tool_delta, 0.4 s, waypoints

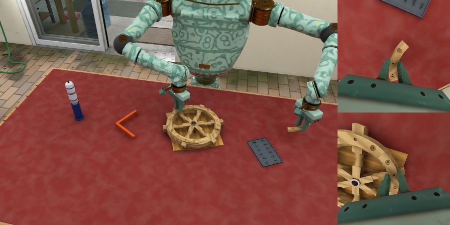R 41 933 1038, 1 100 0, -61 0 79, 22. L 582 907 883, 1 100 0, -37 0 93, 22. Base. Camera 985, -1 68 73, 100 1 0

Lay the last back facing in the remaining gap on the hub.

R503501479500500501554 L593526500499500492478
